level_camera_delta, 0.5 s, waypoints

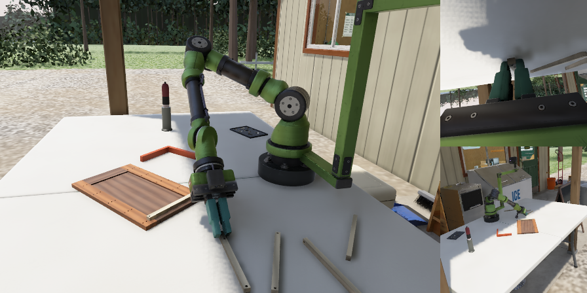R 10 363 534, 21 64 -74, 96 0 28, 11. Camera 382, 1 33 94, 100 -2 0

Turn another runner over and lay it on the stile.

R472372487523487551489
